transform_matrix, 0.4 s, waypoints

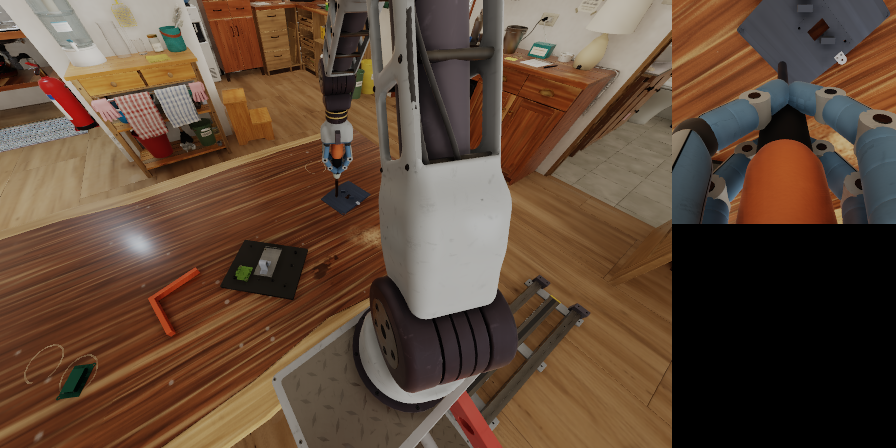R 779 -198 941, -2 0 -100, -50 -86 1, 0, tips 20 -2 146, 18 8 146, -18 6 146, -18 -6 146. Base. Head -34 50. Camera 276 147 1375, 53 -36 -77, -56 -83 0
matrix: 0.864 -0.503 -0.023 0.779 -0.503 -0.864 0.003 -0.198 -0.021 0.009 -1.000 0.941; gripper: 0.000; thumb: 0.020 -0.002 0.146; index: 0.018 0.008 0.146; middle: -0.018 0.006 0.146; ring: -0.018 -0.006 0.146
base: 0.000 0.000 0.000
head: -0.595 0.873

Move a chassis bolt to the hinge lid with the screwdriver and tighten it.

matrix: 0.852 -0.523 -0.024 0.794 -0.523 -0.852 0.001 -0.232 -0.021 0.012 -1.000 0.926; thumb: 0.018 0.008 0.140; index: 0.018 -0.008 0.138; middle: -0.018 -0.010 0.137; ring: -0.018 0.010 0.138
head: -0.594 0.873
